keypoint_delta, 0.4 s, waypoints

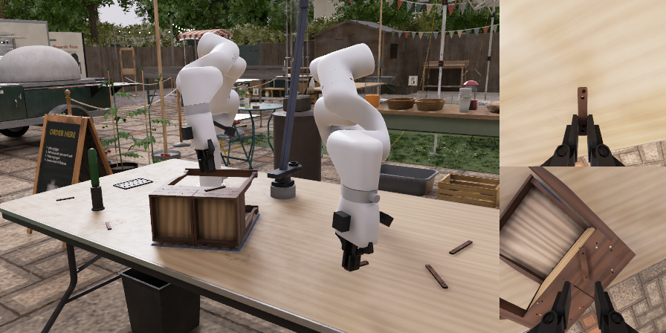R -136 309 1326, 13 99 -10, 47 -14 -87, 32. L 223 460 979, -7 100 5, 50 8 -86, 11. Camera 544, -1 23 97, 100 3 0

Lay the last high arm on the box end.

R431493575610470439561443434 L464459550447491543466485526
